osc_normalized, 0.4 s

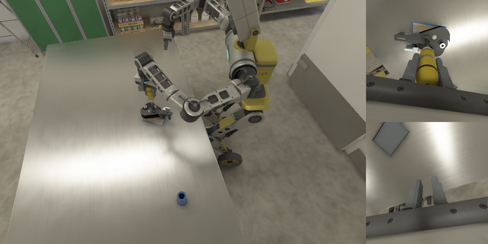R 463 -230 932, 17 2 -98, 13 -99 0, 20. L 505 200 968, 0 -1 -100, 94 -35 0, 31. Base. Camera 321 879 1743, 2 -55 -83, -100 -2 0

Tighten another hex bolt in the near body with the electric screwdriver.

[0.000, 0.000, 0.000, 0.000, 0.000, 0.000, 0.64, -0.002, 0.001, -0.054, 0.000, 0.000, 0.000, 0.60, 0.000, 0.000, 0.000]
